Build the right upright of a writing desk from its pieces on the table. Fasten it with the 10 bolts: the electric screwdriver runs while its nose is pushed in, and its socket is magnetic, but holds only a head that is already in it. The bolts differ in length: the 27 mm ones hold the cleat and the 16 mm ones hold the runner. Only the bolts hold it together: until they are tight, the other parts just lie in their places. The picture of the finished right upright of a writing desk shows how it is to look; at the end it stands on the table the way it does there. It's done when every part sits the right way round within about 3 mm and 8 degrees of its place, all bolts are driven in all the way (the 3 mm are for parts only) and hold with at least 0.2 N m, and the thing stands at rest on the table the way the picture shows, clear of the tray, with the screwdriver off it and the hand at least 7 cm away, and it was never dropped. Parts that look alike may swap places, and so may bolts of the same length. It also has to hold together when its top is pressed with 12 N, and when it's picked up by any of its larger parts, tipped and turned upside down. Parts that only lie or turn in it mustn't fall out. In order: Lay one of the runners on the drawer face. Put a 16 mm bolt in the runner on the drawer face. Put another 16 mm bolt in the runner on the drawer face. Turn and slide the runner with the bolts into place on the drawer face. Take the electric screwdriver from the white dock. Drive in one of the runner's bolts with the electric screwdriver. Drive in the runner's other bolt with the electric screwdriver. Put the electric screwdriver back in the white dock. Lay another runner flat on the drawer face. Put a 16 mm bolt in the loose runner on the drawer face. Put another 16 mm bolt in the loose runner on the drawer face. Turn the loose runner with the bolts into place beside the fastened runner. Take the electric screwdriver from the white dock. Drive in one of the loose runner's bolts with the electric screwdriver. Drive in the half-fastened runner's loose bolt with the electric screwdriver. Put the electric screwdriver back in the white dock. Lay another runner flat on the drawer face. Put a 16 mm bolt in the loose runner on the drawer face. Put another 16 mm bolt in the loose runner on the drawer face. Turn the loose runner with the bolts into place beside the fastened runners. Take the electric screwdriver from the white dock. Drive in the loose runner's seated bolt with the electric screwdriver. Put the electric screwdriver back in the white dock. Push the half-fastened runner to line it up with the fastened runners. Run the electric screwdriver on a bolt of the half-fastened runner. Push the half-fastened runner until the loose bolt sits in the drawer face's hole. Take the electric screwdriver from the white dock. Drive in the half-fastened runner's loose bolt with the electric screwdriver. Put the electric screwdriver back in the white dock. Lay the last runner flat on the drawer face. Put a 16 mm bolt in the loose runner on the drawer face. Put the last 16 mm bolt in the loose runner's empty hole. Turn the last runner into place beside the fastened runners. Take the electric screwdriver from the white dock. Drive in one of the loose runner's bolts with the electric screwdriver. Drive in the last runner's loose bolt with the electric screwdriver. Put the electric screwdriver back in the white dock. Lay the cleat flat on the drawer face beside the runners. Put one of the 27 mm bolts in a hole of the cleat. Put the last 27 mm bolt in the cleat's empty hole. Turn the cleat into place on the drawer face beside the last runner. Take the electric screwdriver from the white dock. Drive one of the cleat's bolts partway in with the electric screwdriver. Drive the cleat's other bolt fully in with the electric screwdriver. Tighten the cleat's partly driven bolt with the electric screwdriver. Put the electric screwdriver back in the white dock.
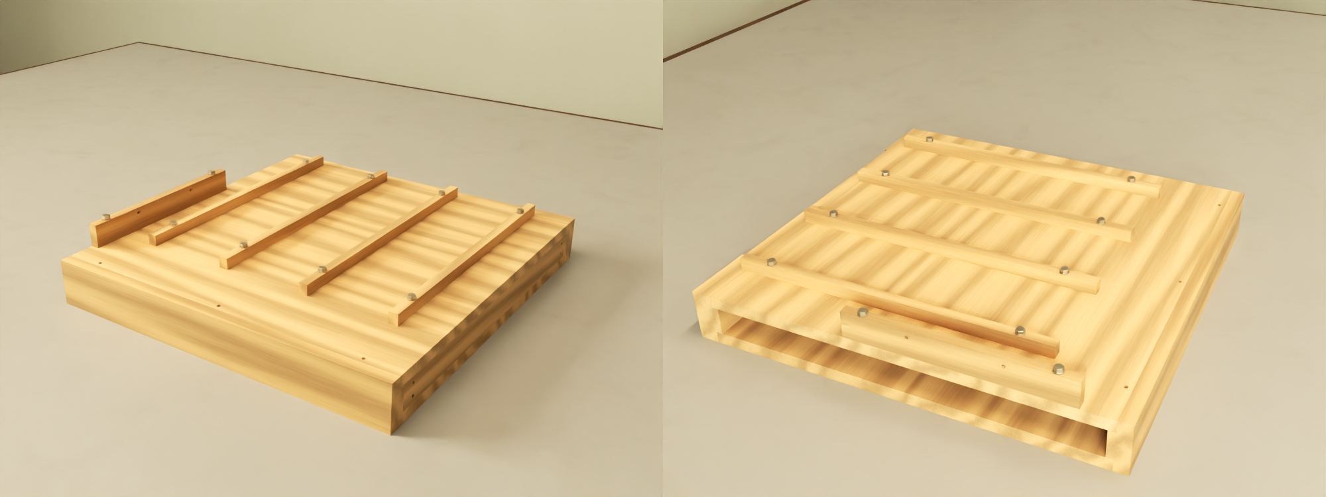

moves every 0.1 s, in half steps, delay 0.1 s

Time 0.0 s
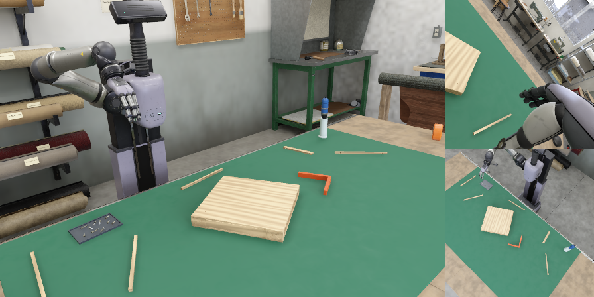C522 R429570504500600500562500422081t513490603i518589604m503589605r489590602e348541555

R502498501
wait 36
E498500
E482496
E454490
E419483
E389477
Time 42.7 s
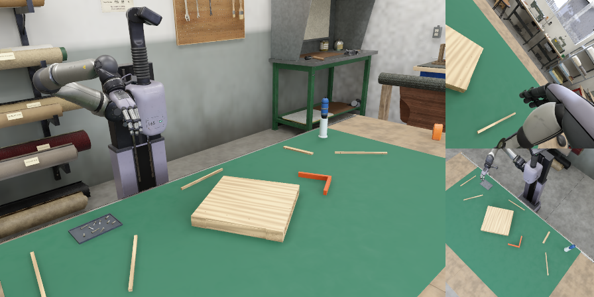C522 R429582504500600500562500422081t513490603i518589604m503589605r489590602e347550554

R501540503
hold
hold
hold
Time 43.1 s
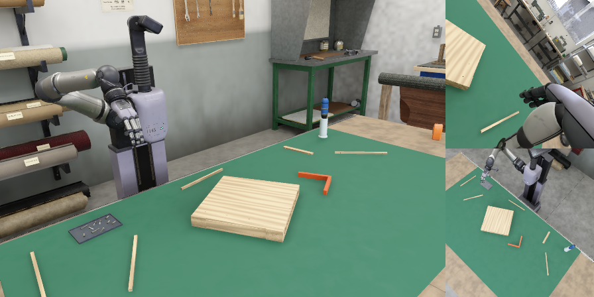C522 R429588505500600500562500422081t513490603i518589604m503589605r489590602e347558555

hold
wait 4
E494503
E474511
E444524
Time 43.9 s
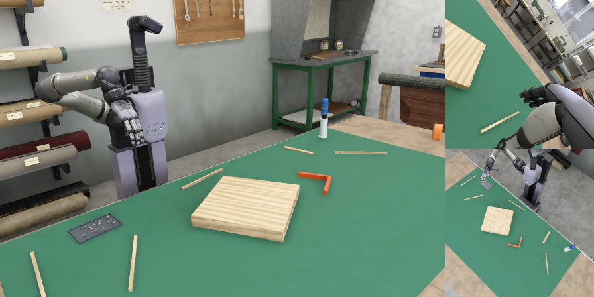C522 R429588505500600500562500422081t513490603i518589604m503589605r489590602e347558555

E411539
E382552
E360561
R502500502 E348566
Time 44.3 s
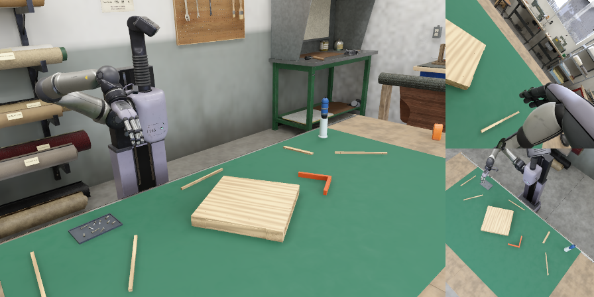C522 R429588505500600500562500422081t513490603i518589604m503589605r489590602e347558555

E348566
E358562
E378553
E407541
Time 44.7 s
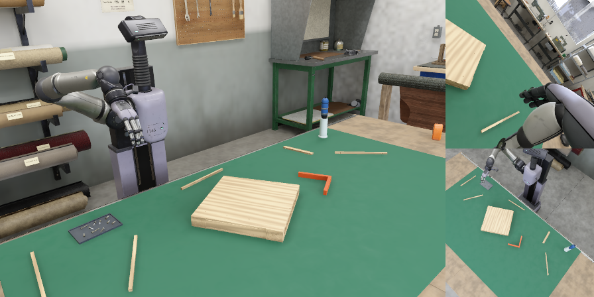C522 R429588505500600500562500422081t513490603i518589604m503589605r489590602e347558555

E442525
hold
hold
hold
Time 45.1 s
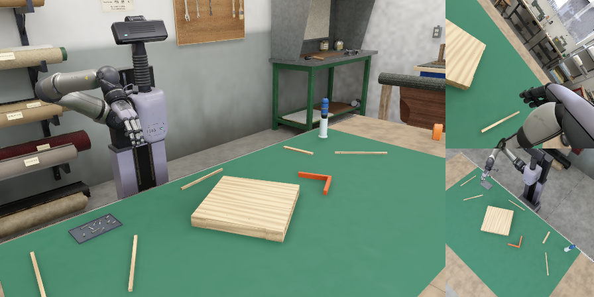C522 R429588505500600500562500422081t513490603i518589604m503589605r489590602e347558555

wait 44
Rm500499500
Ri498500500m500487500r500493501
Ri497500500m500460488r500468497
Ri496500500m501453471r501447475
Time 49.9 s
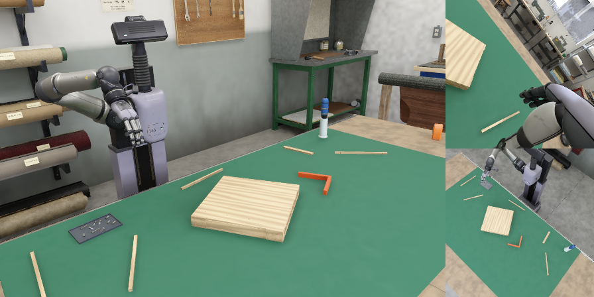C522 R429588505500600500562500422081t513490603i517589604m503586605r489589602e347558555

Ri497500500m502464460r502454458
Rm502484469r502476461
Ri499500500
Rm500499495r501499493
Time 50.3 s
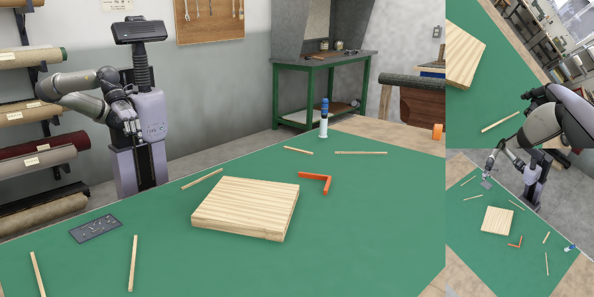C522 R429588505500600500562500422061t513490603i513589604m505538568r491534566e347558555

Rm500500498r500500495
Rt500503501i500497501
Rt500509500i500491499
Rt500511496i500489496
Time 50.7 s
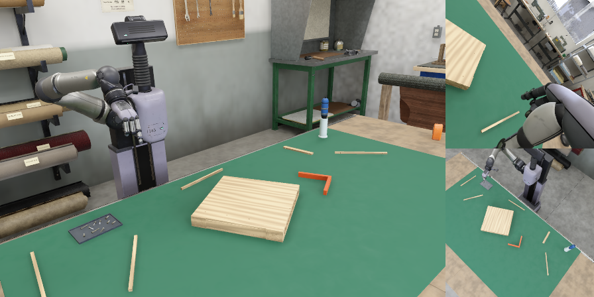C522 R429588505500600500562500422060t513490603i513588604m505537563r492533557e347558555

Rt500512492i500487489
Rt500512487i500489488
Rt500511490i500490491
Rt501511493i501490496
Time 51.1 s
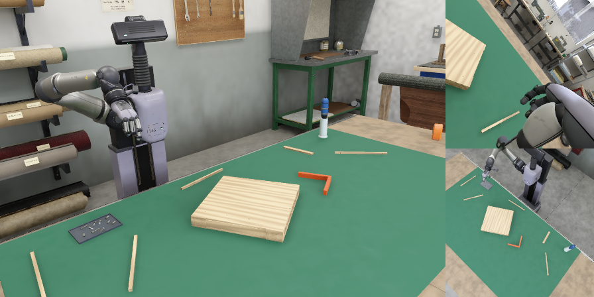C522 R429588505500600500562500422036t513505597i513571595m505537563r492533556e347558555

Rt501510497i501490499
Rt501512499i501489500
Rt500504499i500497499m500500499r500500499
Rt501510497i502491496m500500497r500500498
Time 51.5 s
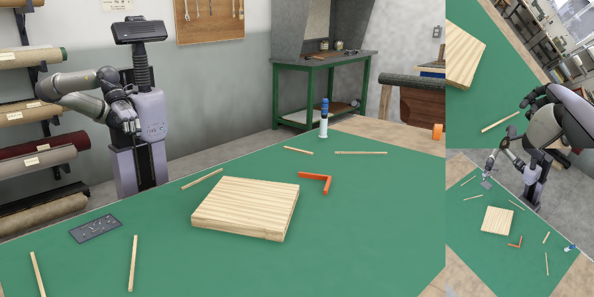C522 R429588505500600500562500422017t514518590i514559592m505537563r492533556e347558555

Rt502517493i503485491r500500497
Rt502519492i503482491m500500497
Rt502516493i502487494m500500497r500500498
Rt499490505i498509506m500500503r500500502
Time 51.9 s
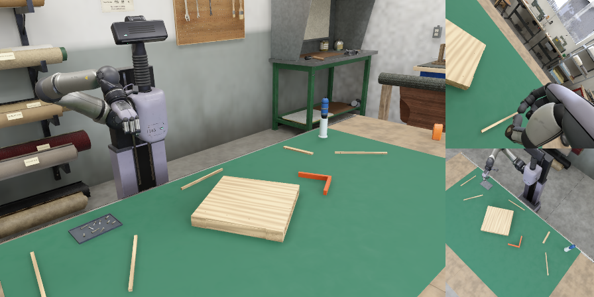C522 R429588505500600500562500422000t515534585i517545584m505537559r492533553e347558555

Ri497510506
hold
Ri498505502
hold
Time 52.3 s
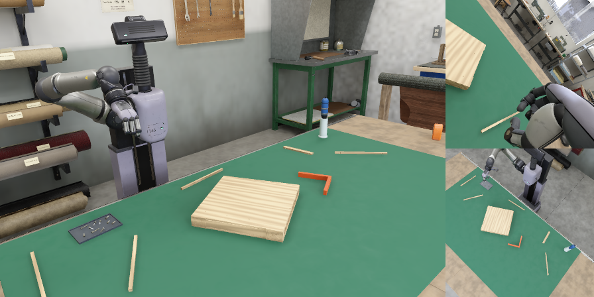C522 R429588505500600500562500422006t514526590i516553591m505537562r492533555e347558555

hold
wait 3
R512510514e500508493
R528524530500498500500e503516485
R544542549e508526476
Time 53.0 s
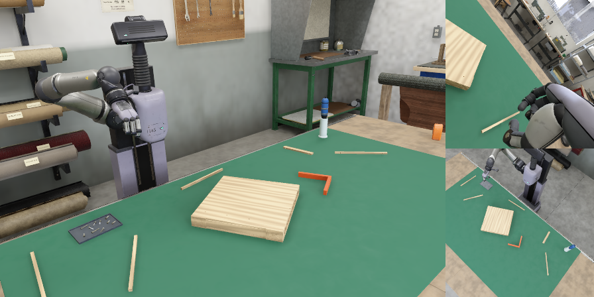C522 R430589506500600500562500422009t514524590i515555591m505537562r492533555e347558554

R556556566500496500500e514532468
R566566575500496500500e522528466
R572568582500494500500
R574570586
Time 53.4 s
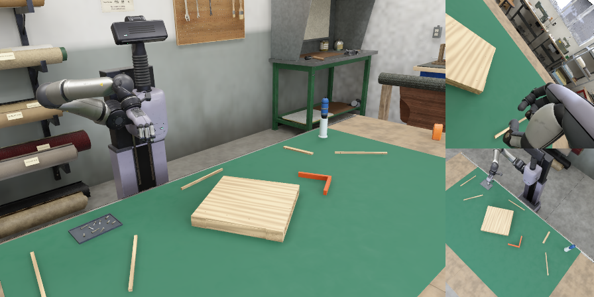C522 R438598515500600500564501423009t514524590i515555591m505537562r492533555e349562550

R573568587500494500500
R573570587500494500500e559472486
R573572587501494498500
R573572587501494498500
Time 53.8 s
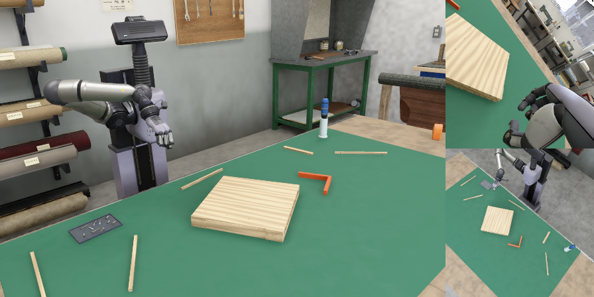C522 R450609528499600500566500425009t514524590i515555591m505537562r492533555e357559548

R574572588501494498500
R574572588500494500500
R574574588500494500500
R574574588500494500500
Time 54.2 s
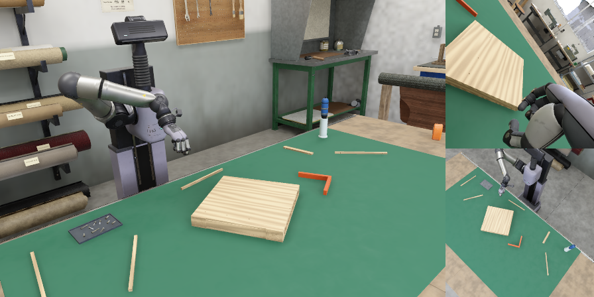C522 R461620542499600500568500427009t514524590i515555591m505537562r492533555e372553546

R576574590501494498500
R576572590
R576570590501494498500
R569566582
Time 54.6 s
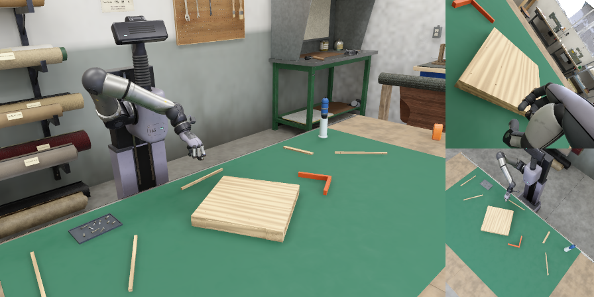C522 R473632555499600500570501429009t514524590i515555591m505537562r492533555e392551547

R562560572
R544544552500496500500
Re541518505
hold
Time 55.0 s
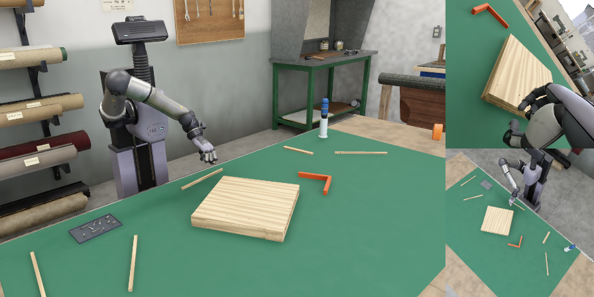C522 R482641566499600500572501430009t514524590i515555591m505537562r492533555e410554551

hold
R500500503
hold
hold
B496500500
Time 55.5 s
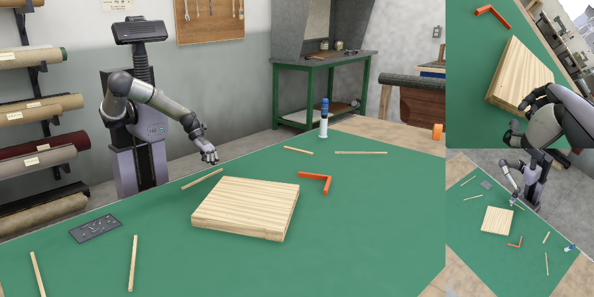C522 R483642567499600500572501431009t514524590i515555591m505537562r492533555e412555551

B485500500
B471499500
B462499499
B464499499
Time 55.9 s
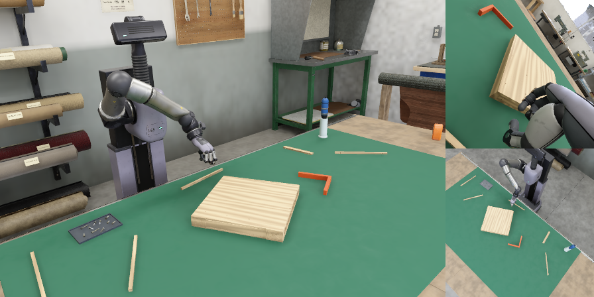C522 R479642571499600501572501431009t514524590i515555591m505537562r492533555e408555555

B478499500
R506504495500500500500
hold
hold
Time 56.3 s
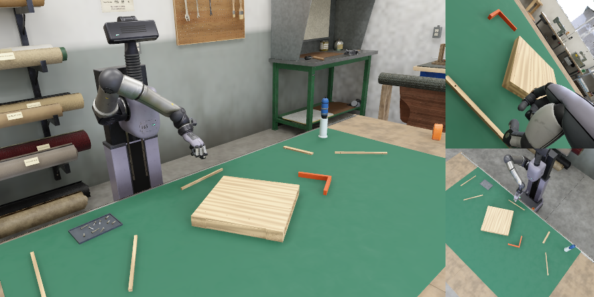C522 R471641580500600500572500431009t514524590i515555591m505537562r492533555e401555563

hold
hold
hold
R500500500
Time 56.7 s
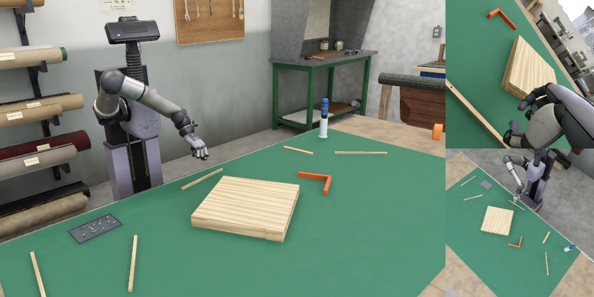C522 R472642579500600500572500431009t514524590i515555591m505537562r492533555e401555563

hold
hold
hold
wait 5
R500518503
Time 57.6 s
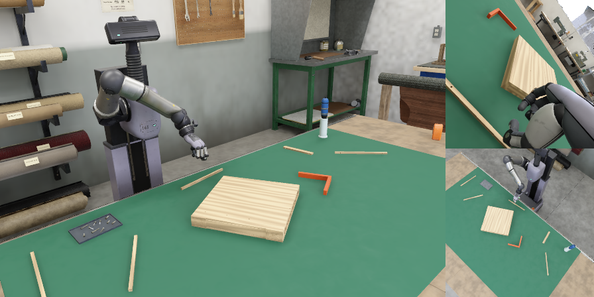C522 R472642579500600500572500431009t514524590i515555591m505537562r492533555e401555563

R502542504
R502568504
R500586503
R499584504
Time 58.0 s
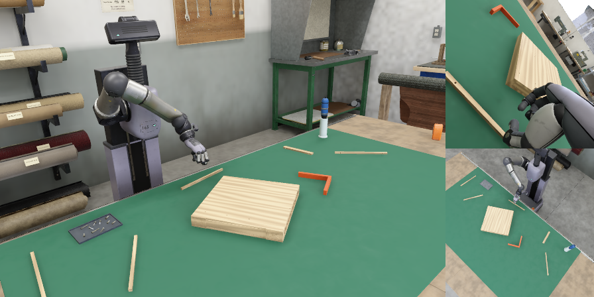C522 R472649579499600500572500431009t514524590i515555591m505537562r492533555e404557563

R498570503
R498546503501500498500
hold
hold
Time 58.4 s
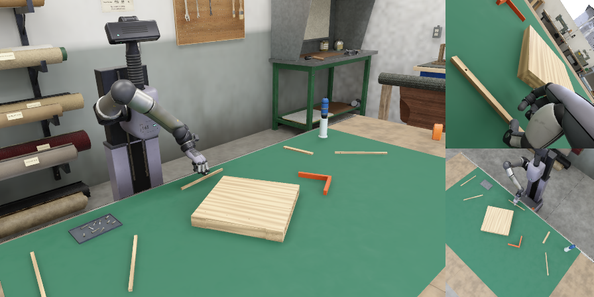C522 R472659579500600500572500431009t514524590i515555591m505537562r492533555e410564561

hold
hold
hold
hold
hold
hold
hold
hold
hold
hold
R502500501
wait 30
R503504502500502500500
R512514504499506502500
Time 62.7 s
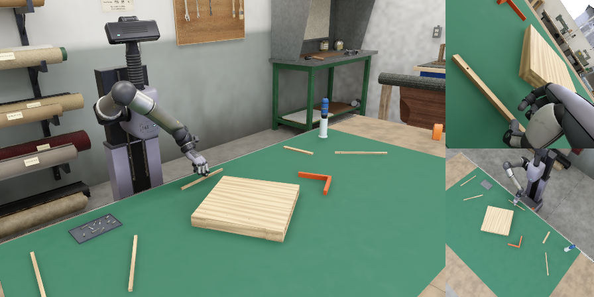C522 R472660579500600501572500431009t514524590i515555591m505537562r492533555e410565561

R515524506499508502500
R512528504
R506522502
R503514500
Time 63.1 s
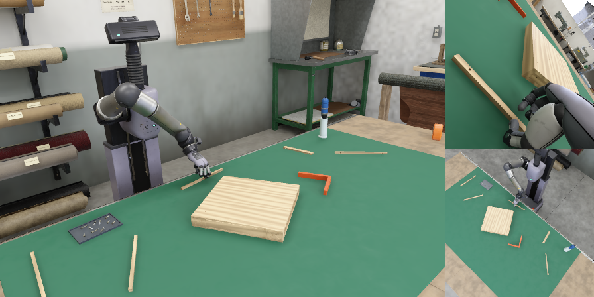C522 R474663580499600500570501428009t514524590i515555591m505537562r492533555e413568562

hold
hold
hold
hold
